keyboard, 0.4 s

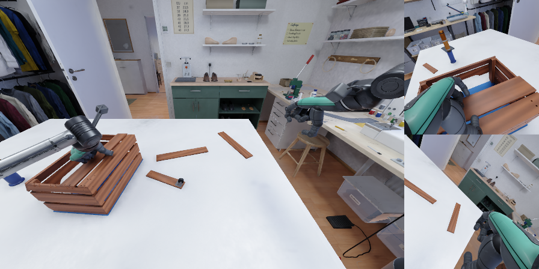R 307 223 386, -5 99 16, -25 -17 95, 32, tips 16 15 108, 15 79 109, 6 44 74, -10 40 66, -21 39 60. L -397 356 406, 7 90 42, 100 -4 -9, 28, tips 16 -18 107, 17 -77 108, 6 -45 63, -11 -43 56, -22 -41 51. Base. Head 0 23. Camera 1275, 0 54 84, 100 0 0

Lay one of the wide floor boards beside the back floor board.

L> f1 w2 q2 x15
